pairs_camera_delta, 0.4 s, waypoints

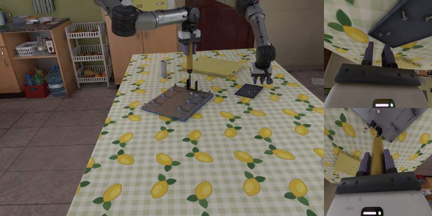R 134 -275 1277, 6 88 47, -97 17 -20, 31. L 496 -145 1346, 10 61 79, -99 1 12, 24. Base. Camera 571, -6 -88 -47

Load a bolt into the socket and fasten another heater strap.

R: position x=+1 y=-1 z=+0 rotation rx=+0.1 ry=+0.0 rz=+0.0 grip=-31 | L: position x=+1 y=+3 z=+0 rotation rx=+0.0 ry=-0.1 rz=+0.3 grip=-16 | base forward=-1 left=+0 turn_left=+0.0
